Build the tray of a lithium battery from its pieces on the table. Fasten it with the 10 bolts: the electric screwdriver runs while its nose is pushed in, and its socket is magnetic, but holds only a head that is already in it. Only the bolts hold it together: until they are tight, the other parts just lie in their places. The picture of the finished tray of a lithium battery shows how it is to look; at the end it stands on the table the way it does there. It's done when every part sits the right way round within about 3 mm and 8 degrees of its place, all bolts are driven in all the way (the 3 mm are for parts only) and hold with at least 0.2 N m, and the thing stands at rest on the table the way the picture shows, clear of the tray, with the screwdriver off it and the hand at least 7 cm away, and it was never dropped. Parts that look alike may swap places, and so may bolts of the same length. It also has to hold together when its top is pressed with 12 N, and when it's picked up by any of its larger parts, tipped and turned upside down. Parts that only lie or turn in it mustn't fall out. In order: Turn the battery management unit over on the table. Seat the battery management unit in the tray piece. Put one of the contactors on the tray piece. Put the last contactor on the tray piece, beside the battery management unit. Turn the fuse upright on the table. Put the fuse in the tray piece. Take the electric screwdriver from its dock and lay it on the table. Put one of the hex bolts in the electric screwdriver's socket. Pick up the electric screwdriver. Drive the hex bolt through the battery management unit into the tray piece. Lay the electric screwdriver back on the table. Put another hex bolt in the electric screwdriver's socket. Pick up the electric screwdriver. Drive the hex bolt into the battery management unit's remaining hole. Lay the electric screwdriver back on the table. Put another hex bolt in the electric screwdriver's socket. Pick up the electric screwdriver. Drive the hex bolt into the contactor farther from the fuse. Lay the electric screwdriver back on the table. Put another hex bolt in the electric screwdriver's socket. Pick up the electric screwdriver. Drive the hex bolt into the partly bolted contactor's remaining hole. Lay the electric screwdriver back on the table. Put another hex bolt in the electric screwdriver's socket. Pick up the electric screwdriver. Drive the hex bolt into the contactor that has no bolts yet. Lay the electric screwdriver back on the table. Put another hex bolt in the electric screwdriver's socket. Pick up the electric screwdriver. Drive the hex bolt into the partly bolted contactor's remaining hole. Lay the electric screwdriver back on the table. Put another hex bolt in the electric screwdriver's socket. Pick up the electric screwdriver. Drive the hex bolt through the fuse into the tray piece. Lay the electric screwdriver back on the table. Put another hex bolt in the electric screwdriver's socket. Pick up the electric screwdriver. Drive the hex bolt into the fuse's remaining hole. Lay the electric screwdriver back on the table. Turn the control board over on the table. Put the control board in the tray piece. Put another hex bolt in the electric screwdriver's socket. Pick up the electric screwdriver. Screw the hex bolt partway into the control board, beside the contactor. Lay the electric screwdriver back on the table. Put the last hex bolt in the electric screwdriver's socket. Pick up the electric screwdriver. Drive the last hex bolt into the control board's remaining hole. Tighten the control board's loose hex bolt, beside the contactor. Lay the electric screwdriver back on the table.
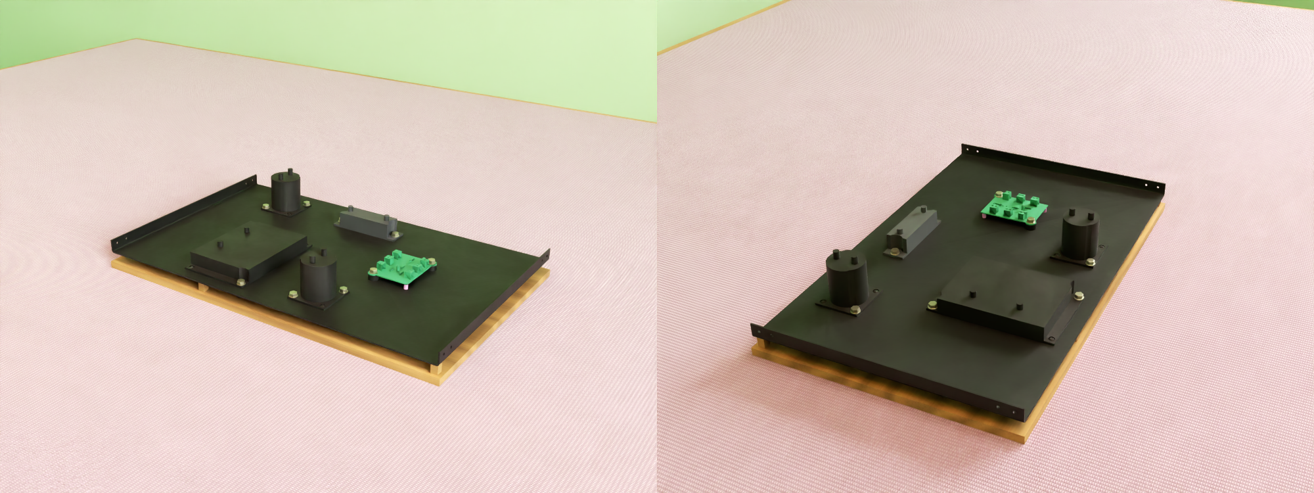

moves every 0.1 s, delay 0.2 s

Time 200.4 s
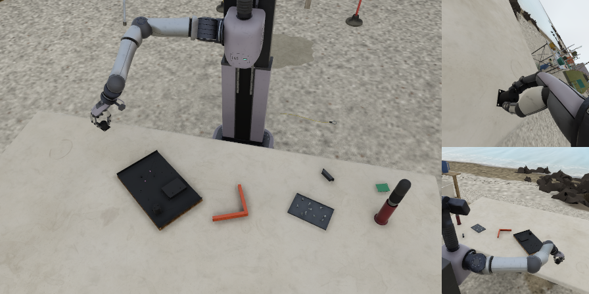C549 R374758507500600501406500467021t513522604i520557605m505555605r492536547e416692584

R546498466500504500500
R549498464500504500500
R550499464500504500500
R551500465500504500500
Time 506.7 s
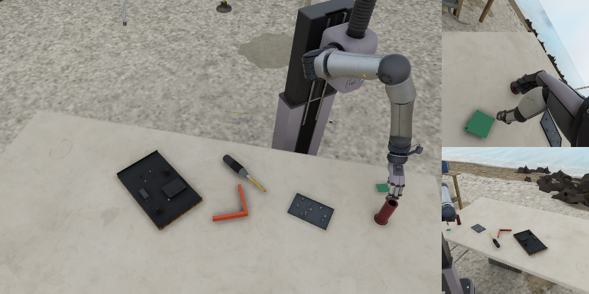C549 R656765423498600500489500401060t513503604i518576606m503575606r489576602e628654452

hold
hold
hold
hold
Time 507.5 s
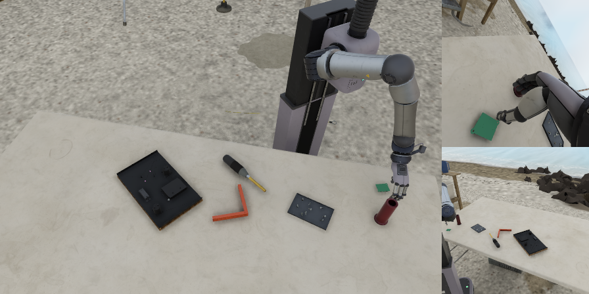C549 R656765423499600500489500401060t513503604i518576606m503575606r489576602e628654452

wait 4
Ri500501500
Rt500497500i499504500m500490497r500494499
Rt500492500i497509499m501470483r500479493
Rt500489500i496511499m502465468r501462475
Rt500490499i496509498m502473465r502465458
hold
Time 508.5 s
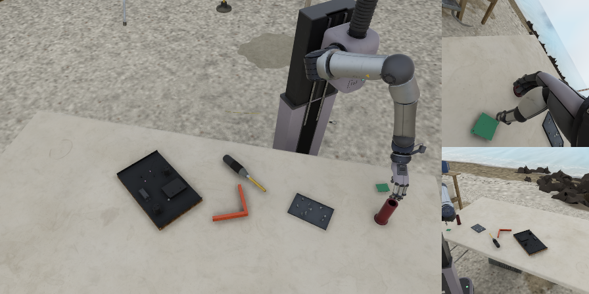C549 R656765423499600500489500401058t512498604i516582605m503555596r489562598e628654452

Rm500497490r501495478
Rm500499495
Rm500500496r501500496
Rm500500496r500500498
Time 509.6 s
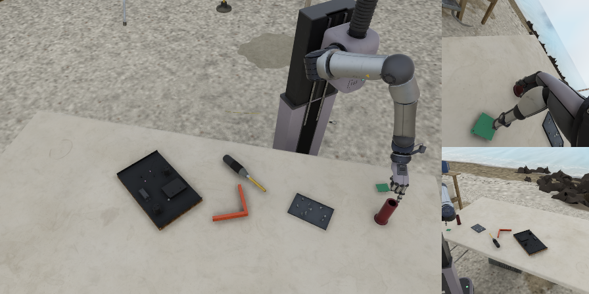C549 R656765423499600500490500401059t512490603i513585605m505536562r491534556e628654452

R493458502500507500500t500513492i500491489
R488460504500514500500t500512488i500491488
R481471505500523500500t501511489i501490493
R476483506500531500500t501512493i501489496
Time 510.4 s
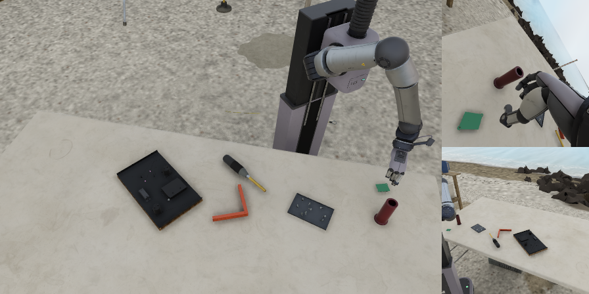C549 R647749425500600500450500414019t514516591i514560591m505536562r491534556e620642455

R473501520500543501500t501505500i501496500e497503495
R473501521500543500500t500504499i500499499
R475501521500542500500t500499498i501492497m500500499r500500499
R476500521501542500500t501508495i503486493m500500498r500500497
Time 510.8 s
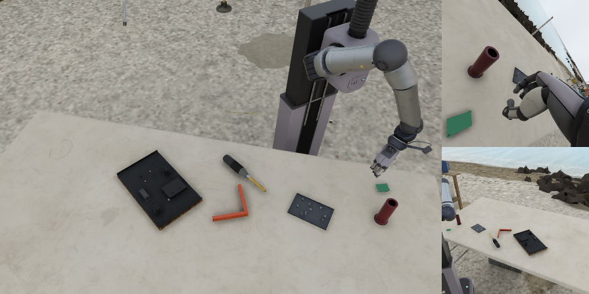C549 R638749432499600501414500450007t515525591i515552592m505536562r491534556e619643453

R477499518501542501500t502515491i504481488m500500497
R478499515501543501500t502516492i503486491
R478499510500543501500t499498502i498510505m500500502r500500502e481502489
R477499505500542500500t499497503m500500502
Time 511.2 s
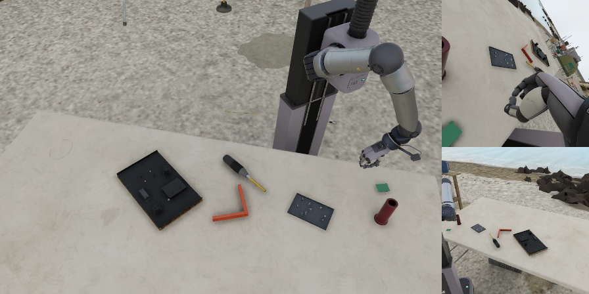C549 R631750438500600501400500492000t515531587i517541587m505536560r491534553e615644450

R476499498500542500500t499496503
R475500491500541500500m500501502e463508483
R472500483500540501500
R469500475501537500500m500500501e453514483
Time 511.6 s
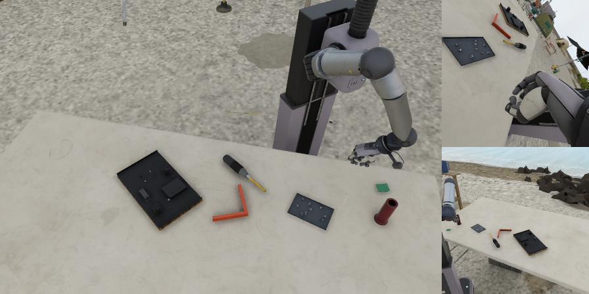C549 R623749439500600501412500548001t514529590i515550591m505536561r491534555e604645445

R467499466500534500500e450518484
R467499460500531500500e452522486
R465500456500528501500e455525488
R463500454500527501500
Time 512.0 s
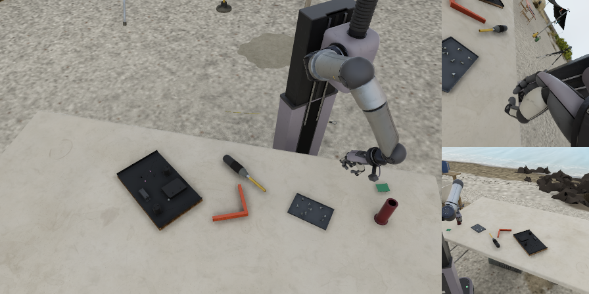C549 R612749429501600502441499581003t514528590i515551592m505536562r491534555e588651439

R463504456500525500500e468528492
R466509458499523500500e475532492
R472518465499519500500e482537491
R479528473499515501500e490540491
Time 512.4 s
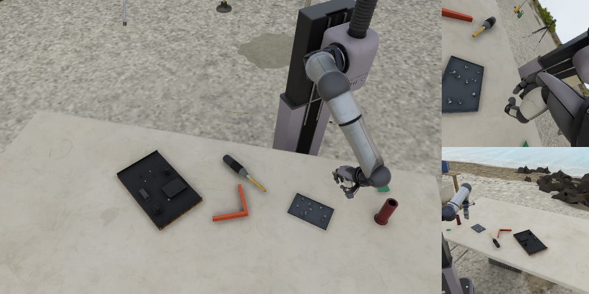C549 R600750412501600502469498595003t514528590i515551592m505536562r491534555e576661436

R487540484500510501500
R494549493
R498543499
R500526501
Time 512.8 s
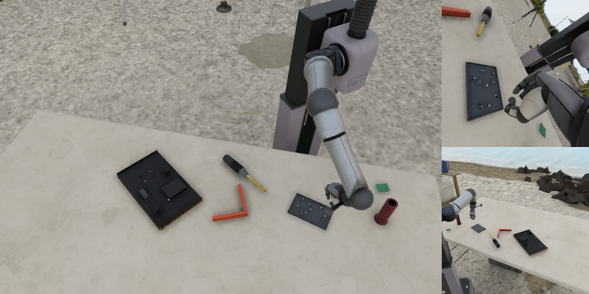C549 R592761403501600502486498599003t514528590i515551592m505536562r491534555e575675433

R500510501
hold
hold
hold
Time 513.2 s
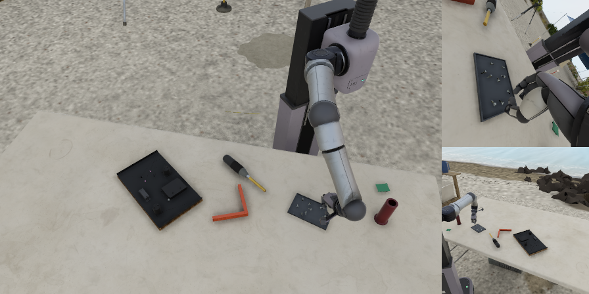C549 R592770403501600502487498599003t514528590i515551592m505536562r491534555e576680432

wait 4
R502500502e495503501
R503501503501499499500e492507501
R505502505e489511502
R505502505502498499500e487515502
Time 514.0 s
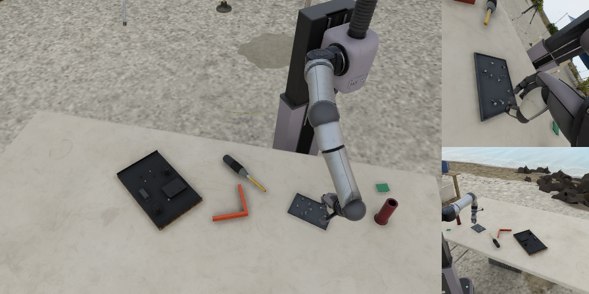C549 R593770403501600502487498599003t514528590i515551592m505536562r491534555e575681432

R504501504e484518504
R501497500500499499500e482518505
R497496497498501500500e481517506
R494494495498502501500e483513506
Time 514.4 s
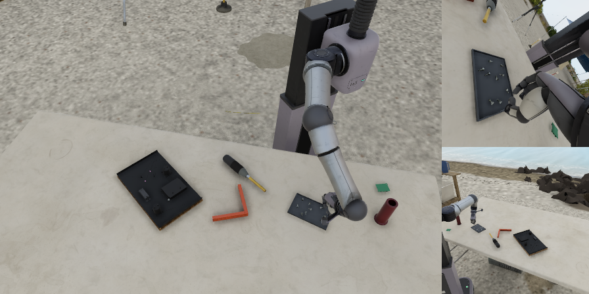C549 R594771404502600504485496599003t514528590i515551592m505536562r491534555e570686433

R494494496498502501500
hold
hold
hold
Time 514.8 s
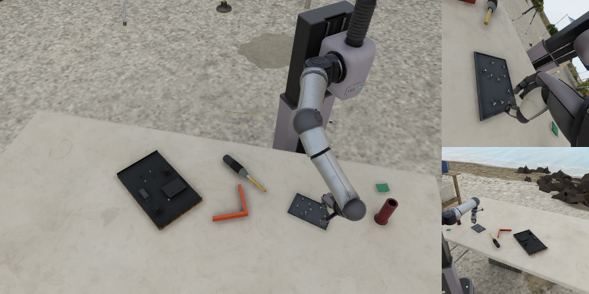C549 R592770402502600502486499599003t514528590i515551592m505536562r491534555e566689435

R500500500
hold
hold
hold
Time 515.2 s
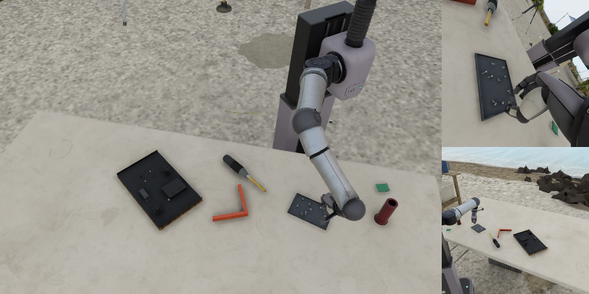C549 R592769402502600502487499599003t514528590i515551592m505536562r491534555e566689434

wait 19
R501501502
R502511502
R504521503
R506527503
R506526504
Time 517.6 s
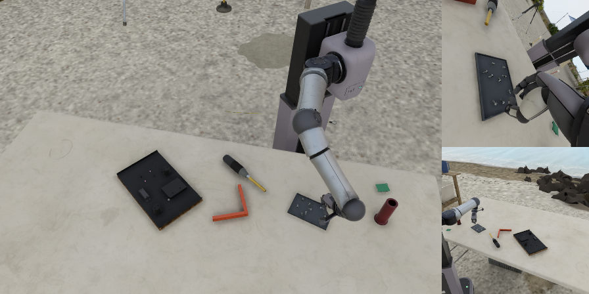C549 R592772402502600502487499599003t514528590i515551592m505536562r491534555e567691434

R504517503
R502508502
hold
hold
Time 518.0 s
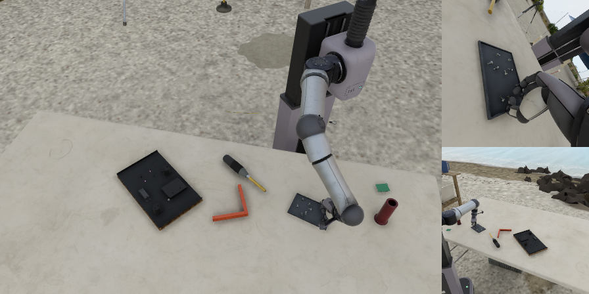C549 R594780403501600502487499599003t514528590i515551592m505536562r491534555e570695433

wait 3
R501501501
R501503501
R501505501
R500505500
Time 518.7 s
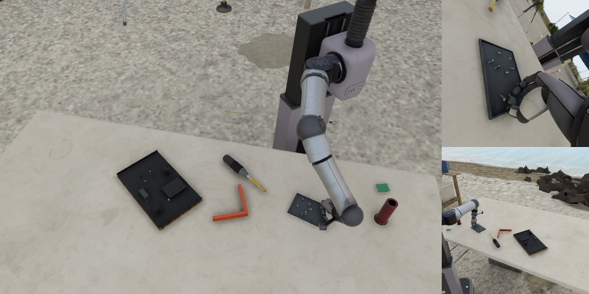C549 R594780403501600501487499599003t514528590i515551592m505536562r491534555e570695433

R500505500
R500505500
R500499501i500500501
hold
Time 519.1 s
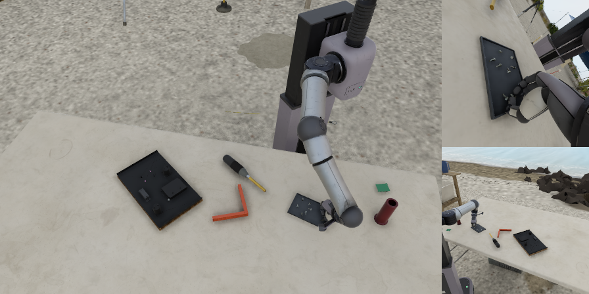C549 R594782403501600501487499599003t514528590i515550591m505536562r491534555e571696433

Rt501500501
hold
hold
hold
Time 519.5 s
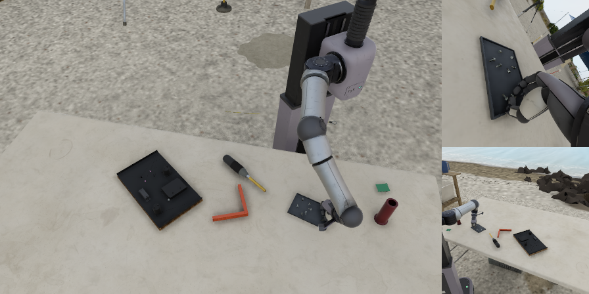C549 R594781403501600501487499599002t514529591i515550592m505536562r491534555e570696433

hold
Rt499500500i499500501
R500501501
Rt500501499i500499500
Rt501504499i501497499m500500499r500500499
R500498500t501506498i501495498m500500497r500500497
Rt501506497i501495497
R501501500t500505498i500495498m500500497
R501501501m500500497r500500498
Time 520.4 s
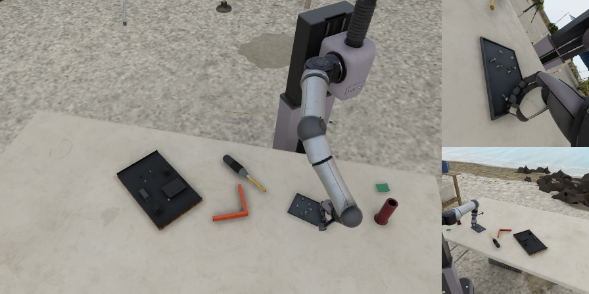C549 R593781403501600501487499599000t515533589i516546590m505536560r491534553e570696433

Rr500500498
Rt500504499m500500497r500500498
Ri501496498r500500498
Rm500500497r500501498
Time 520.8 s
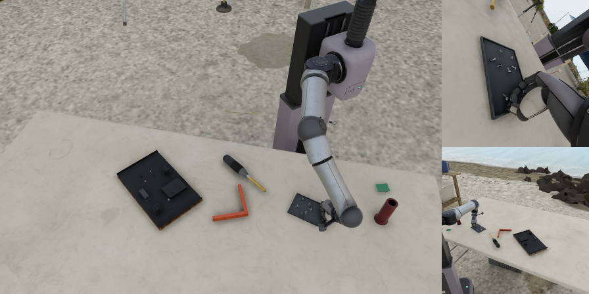C549 R594782403502600501487499599000t515534589i516545590m505536557r491534551e570696433

Rr500501498
Rm500501498r500501498
hold
Rm500501499r500501499
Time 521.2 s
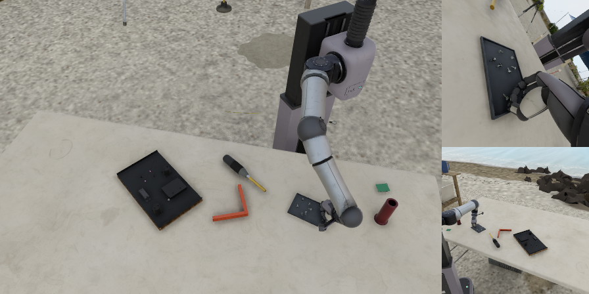C549 R594782403502600501487499599000t515534589i516545590m505537554r491535548e570696433

Rr500501499
Ri500496499
Rt500503499i500497499
R501499501t500502499
R501497500t500501499i500498499m500500501r500500501
R501495500t500501500
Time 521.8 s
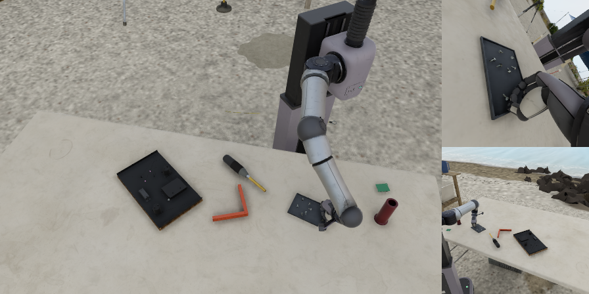C549 R593782403501600501487499599000t515534589i516545591m505538553r491536547e570696433

R501492501m500500502r500499502
R501488501i500499500m500500502r500499502
R500484502m500500502
R500480501m500500502
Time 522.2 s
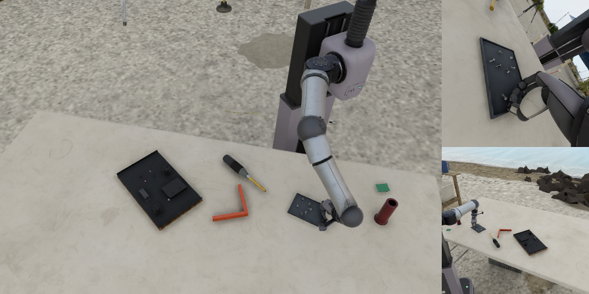C549 R594780403502600501487499599000t515534590i516545591m505537554r491536548e570695433

R500479501i500498499r500500501
R501479501
R501481501500499501500m500500501
R500482500r500499501
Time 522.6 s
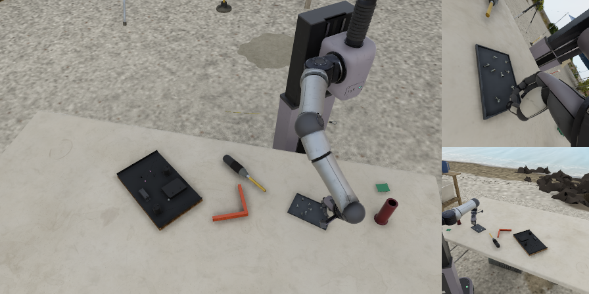C549 R594774403502600501487499599000t515534590i516545591m505537556r491535550e567691434

R500487500
R500490501500500500500
hold
hold
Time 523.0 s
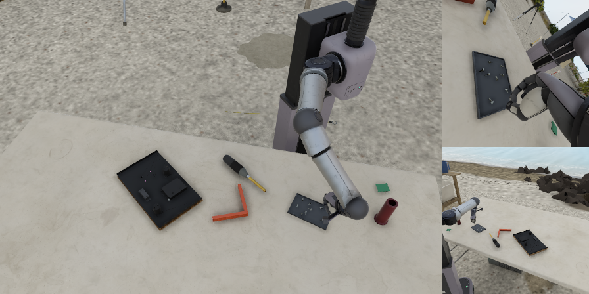C549 R594769403501600501486499599000t515534590i516545591m505537557r491534551e566689434

hold
hold
hold
hold
hold
hold
hold
hold
hold
hold
hold
hold
hold
Rm500500501
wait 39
B499502494
B496505484
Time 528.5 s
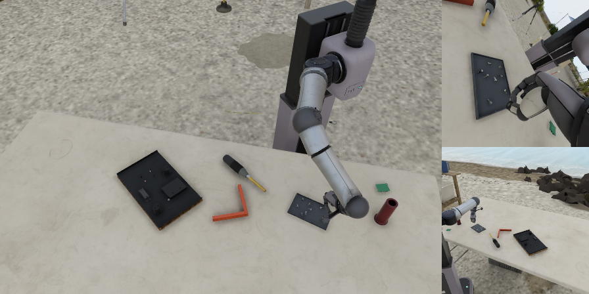C549 R594768403501600501486499599000t515534590i516545591m505537557r491534551e566688435

B492508471
B489512460
R500498502 B487516449
B486518440
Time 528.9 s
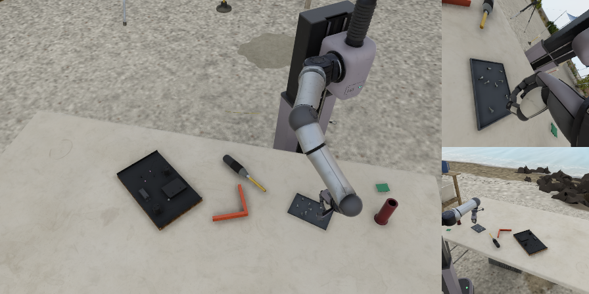C549 R587768408501600501492499600000t515534590i516545591m505537557r491534551e559688443

B484520433
B483522429
B482523426
B482523424
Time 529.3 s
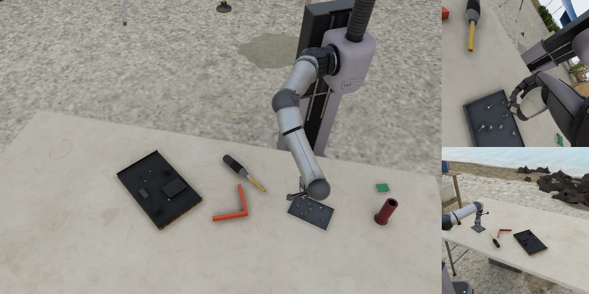C549 R568768425501600501511499599000t515534590i516545591m505537557r491534551e548688466

B482523425
B483522429
B484520435
B486518442
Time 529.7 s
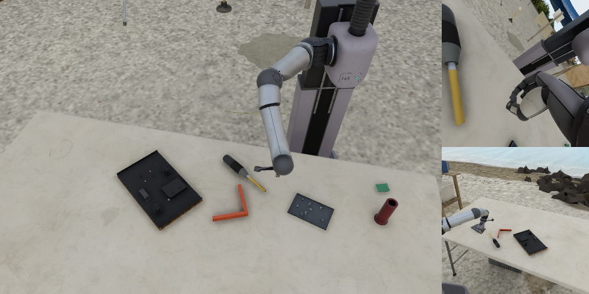C549 R551768450502600501534499594000t515534590i516545591m505537557r491534551e540688494

B488515451
B490511462
B493507474
B497504486
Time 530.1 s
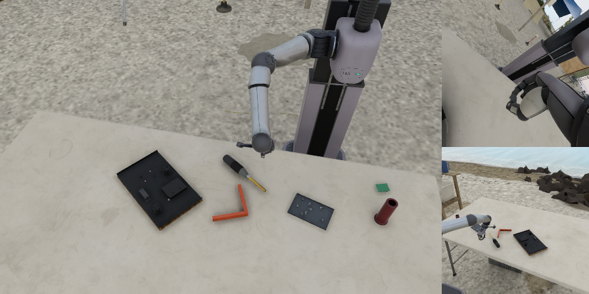C549 R542767471502600500549499587000t515534590i516545591m505537557r491534551e539688514

hold
hold
hold
hold
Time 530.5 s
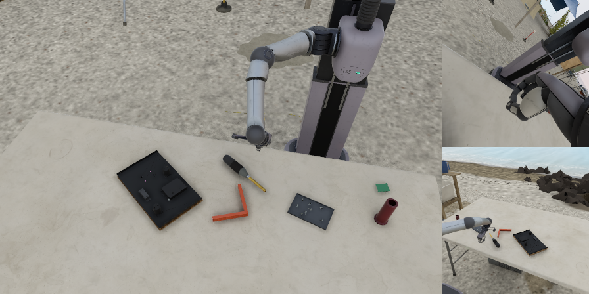C549 R540768475502600500552499585000t515534590i516545591m505537557r491534551e539688517

hold
hold
hold
hold
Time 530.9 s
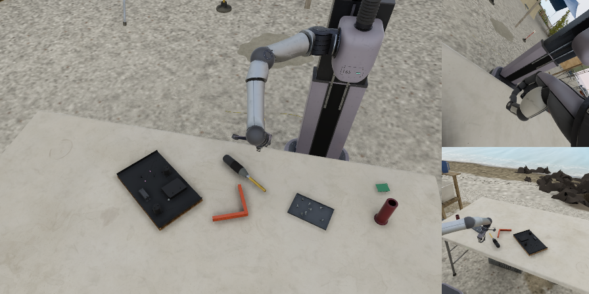C549 R540768475502600500552499585000t515534590i516545591m505537557r491534551e539688517

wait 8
R501499500500499500500
R501499499500497500500
R501499497499494500500
R500499494499492500500
R500499492499489501500
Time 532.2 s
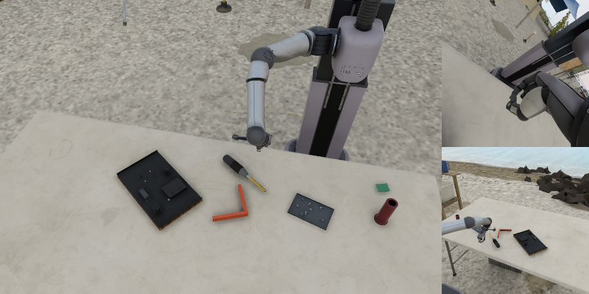C549 R540768475502600500550499587000t515534590i516545591m505537557r491534551e539688517

R500500490499486501500
R501500488498483501500
R501499487498481500500
R501499487498478500500
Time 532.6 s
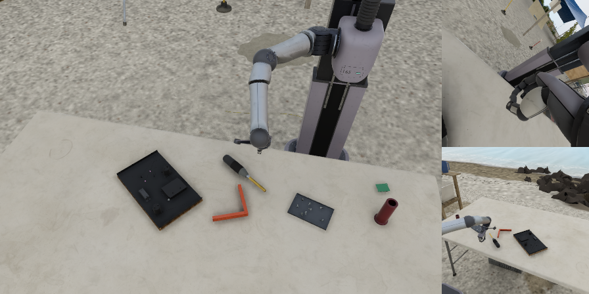C549 R540768472501600499538500593000t515534590i516545591m505537557r491534551e541688514

R501500486498477500500
R501500486497477500500
R501500485497477500500
R500499486498477500500
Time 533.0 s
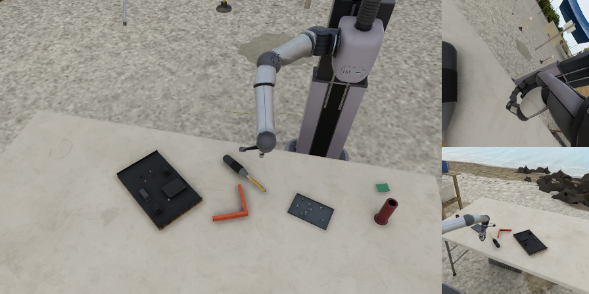C549 R540768466502600497509503600000t515534590i516545591m505537557r491534551e545688509

R500498485498476500500
R500499485498476499500
R500499484498476499500
R500499485498477499500
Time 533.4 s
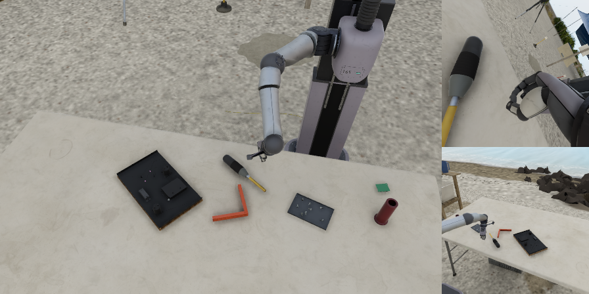C549 R540768461504600495481506598000t515534590i516545591m505537557r491534551e548687506

R500500485498477499500
R500500485498477499500
R500501485498476499500
R500500485498476498500
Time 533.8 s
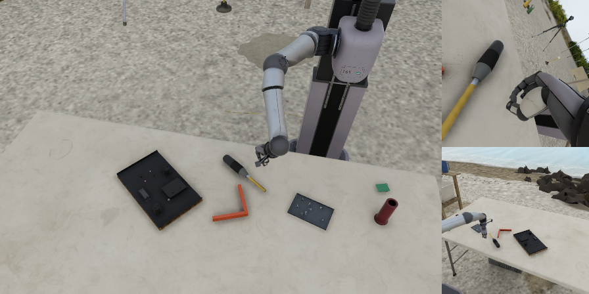C549 R540768456508600494455508589000t515534590i516545591m505537557r491534551e550687504

R500500484498476498500
R499499484498477498500
R499499484498477499500
R499499484499477498500
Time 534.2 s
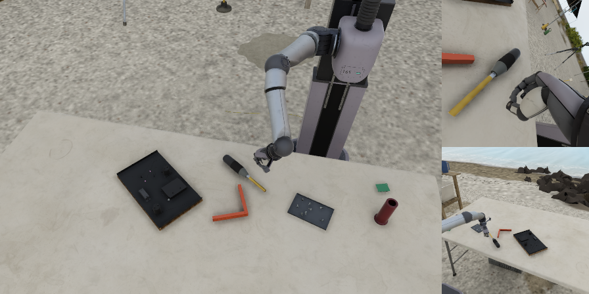C549 R540768451512599495432512572000t515534590i516545591m505537557r491534551e551687503

R499499483499476498500
R500498484499476498500
R501498484499476498500
R502499484499477498500
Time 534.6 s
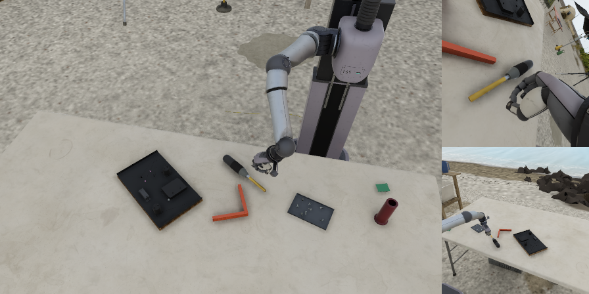C549 R539768446515599498415514550000t515534590i516545591m505537557r491534551e552687502

R501499484499477498500
R501499485500477498500
R500499484500476498500
R500499484500476498500
